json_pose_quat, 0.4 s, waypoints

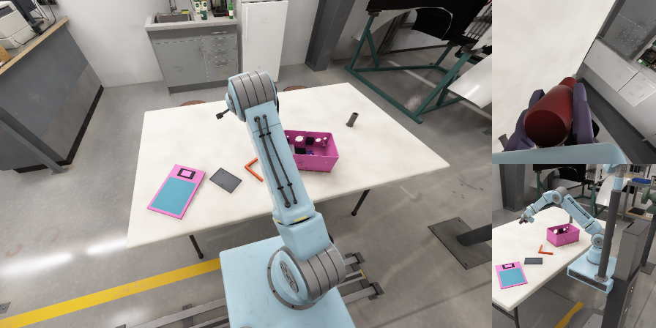R 800 17 1027, 73 -9 -67, 59 57 57, 34. Base. Camera 14 165 1566, 61 -16 -78, -25 -97 0
{"arm": {"position": [0.800, 0.017, 1.027], "rotation": [0.375, 0.437, 0.803, 0.150], "gripper": 0.034}, "base": [0.000, 0.000, 0.000]}

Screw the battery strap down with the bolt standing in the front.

{"arm": {"position": [0.750, 0.082, 1.002], "rotation": [0.232, 0.610, 0.729, 0.207], "gripper": 0.025}}
